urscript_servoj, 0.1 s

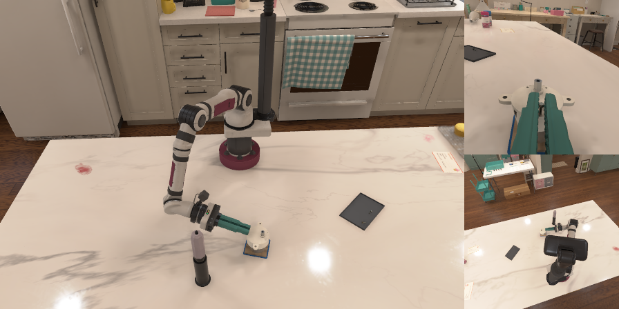R joints 31 68 86 41 103 -7, 447 -1 85, 30 93 -19, 95 -31 -1, 6. Camera 1133 -48 964, -77 1 -64, 3 100 -2
servoj([0.5464, 1.1952, 1.5038, 0.7128, 1.8034, -0.1174])
rq_move(235)

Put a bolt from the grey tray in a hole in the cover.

servoj([0.5468, 1.2007, 1.4980, 0.7126, 1.8040, -0.1176])
rq_move(255)
